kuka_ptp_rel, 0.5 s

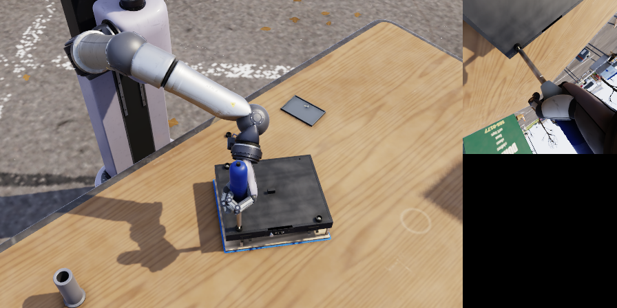R joints 126 5 33 70 -94 -74 7, 630 -191 953, -3 -95 -31, 89 11 -45, 0, tips 32 51 87, 17 32 66, 4 31 66, -8 28 62. Torso joints 636. Base. Camera 1051 -542 1788, -48 43 -77, 66 75 1

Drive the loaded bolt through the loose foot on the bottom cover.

PTP_REL {A1 -0.28, A2 -0.20, A3 -0.04, A4 -0.81, A5 0.16, A6 0.10, A7 -0.48}
